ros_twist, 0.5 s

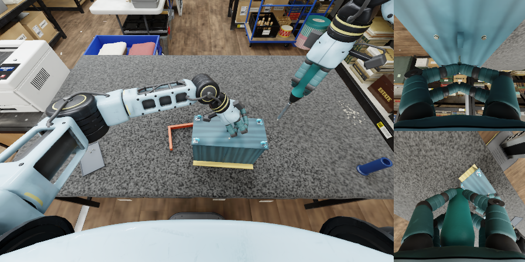R 454 -290 1157, 2 0 -100, -71 71 -1, 8, tips 21 -12 128, 19 13 129, -19 7 128, -19 -9 128. L 437 -169 985, -5 -66 -75, 100 -7 -1, 0, tips 19 6 109, 19 -6 109, -19 -6 109, -19 6 109. Base. Head 0 58. Camera 124 -3 1456, 53 0 -85, 0 -100 0

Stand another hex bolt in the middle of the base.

right_twist: {linear: {x: 0.000, y: 0.001, z: 0.000}, angular: {x: 0.00, y: 0.00, z: 0.00}}
right_gripper: {position: 0.000}
right_thumb: {thumb_x: 0.000, thumb_y: 0.000, thumb_z: 0.000}
right_index: {index_x: 0.000, index_y: 0.000, index_z: 0.000}
right_middle: {middle_x: 0.000, middle_y: 0.000, middle_z: 0.000}
right_ring: {ring_x: 0.000, ring_y: 0.000, ring_z: 0.000}
left_twist: {linear: {x: 0.002, y: 0.016, z: -0.009}, angular: {x: -0.22, y: 0.00, z: 0.02}}
left_gripper: {position: 0.000}
left_thumb: {thumb_x: 0.000, thumb_y: 0.000, thumb_z: 0.000}
left_index: {index_x: 0.000, index_y: 0.000, index_z: 0.000}
left_middle: {middle_x: 0.000, middle_y: 0.000, middle_z: 0.000}
left_ring: {ring_x: 0.000, ring_y: 0.000, ring_z: 0.000}
cmd_vel: {linear: {x: 0.000, y: 0.000}, angular: {z: 0.000}}
head: {pan: 0.00, tilt: 0.00}
